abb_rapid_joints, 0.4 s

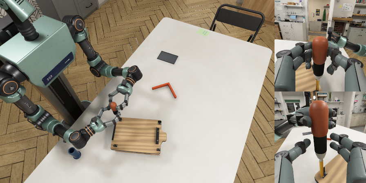R joints 1 2 107 87 -73 19, 489 -22 213, 30 95 1, 95 -30 0, 43, tips 0 -30 145, 12 29 146, -12 30 147. L joints 15 -3 101 84 -89 27, 490 -13 260, 4 -100 -4, -100 -4 1, 27, tips 0 22 145, 12 -23 146, -12 -23 146. Torso joints 671. Base. Camera 869 -334 1088, -32 46 -83, 86 51 -5
T_ROB_R: MoveAbsJ [1.4,1.7,107.0,86.7,-72.5,18.8], vmax, fine, tool0;
T_ROB_R: g_MoveTo 42.9;
T_ROB_R: Set_thumb [0.0,-30.5,145.1];
T_ROB_R: Set_index [11.5,29.4,146.1];
T_ROB_R: Set_middle [-11.5,29.6,146.8];
T_ROB_L: MoveAbsJ [14.9,-3.3,101.3,83.7,-89.4,26.8], vmax, fine, tool0;
T_ROB_L: g_MoveTo 27.4;
T_ROB_L: Set_thumb [0.0,21.6,145.3];
T_ROB_L: Set_index [11.5,-22.9,146.0];
T_ROB_L: Set_middle [-11.5,-23.0,146.1];
Set_torso [671.1];
Set_base [0.0,0.0,0.0];

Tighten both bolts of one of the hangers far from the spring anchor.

T_ROB_R: MoveAbsJ [0.6,1.4,108.6,85.6,-71.2,19.9], vmax, fine, tool0;
T_ROB_R: Set_thumb [0.0,-30.4,144.7];
T_ROB_R: Set_index [11.5,29.5,146.1];
T_ROB_R: Set_middle [-11.5,29.5,146.9];
T_ROB_L: MoveAbsJ [16.3,-3.2,100.4,84.4,-90.7,27.3], vmax, fine, tool0;
T_ROB_L: g_MoveTo 12.7;
T_ROB_L: Set_thumb [0.0,-10.5,128.8];
T_ROB_L: Set_index [11.5,3.3,135.9];
T_ROB_L: Set_middle [-11.5,3.8,135.4];
Set_base [0.1,0.1,0.0];
